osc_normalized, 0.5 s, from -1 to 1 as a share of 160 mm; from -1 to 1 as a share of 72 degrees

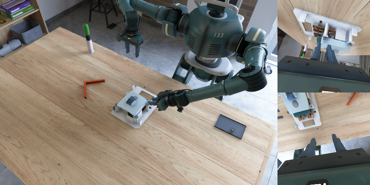R 329 -310 266, 0 1 -100, 0 -100 -1, 53. L 445 -97 111, -2 -76 -65, 100 -1 -2, 19. Base. Camera 1104 271 1027, -55 -38 -75, -57 82 0

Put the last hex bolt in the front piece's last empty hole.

[0.000, 0.000, 0.000, 0.000, 0.000, 0.000, 0.05, -0.001, 0.021, 0.030, 0.000, 0.000, 0.000, 0.65, 0.000, 0.000, 0.000]
